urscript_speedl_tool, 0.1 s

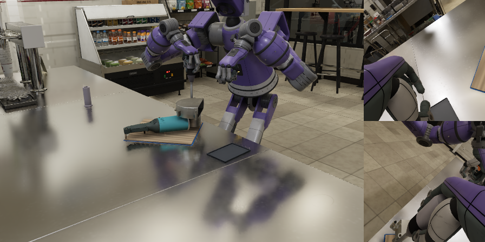R 37 311 1529, 5 100 -1, 76 -4 -65, 29, tips 16 22 124, 24 66 125, 7 66 126, -10 43 55. L 165 313 1246, 0 100 1, 76 0 65, 7, tips 17 -31 107, 18 -63 108, 6 -43 74, -10 -40 66. Base. Camera 572, -1 34 94, 100 2 0

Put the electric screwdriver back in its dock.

speedl(in_tool([0.004, -0.010, -0.012, 0.00, 0.00, 0.00]), a=5) # right
rq_move(217) # right
set_thumb([0.000, 0.000, 0.000]) # right
set_index([0.000, 0.000, 0.000]) # right
set_middle([0.000, 0.000, 0.000]) # right
set_ring([0.000, 0.000, 0.000]) # right
speedl(in_tool([0.000, 0.000, 0.000, 0.00, 0.00, 0.00]), a=5) # left
rq_move(236) # left
set_thumb([0.000, 0.000, 0.000]) # left
set_index([0.000, 0.000, 0.000]) # left
set_middle([0.000, 0.000, 0.000]) # left
set_ring([0.000, 0.000, 0.000]) # left
set_base([0.000, 0.000, 0.00])
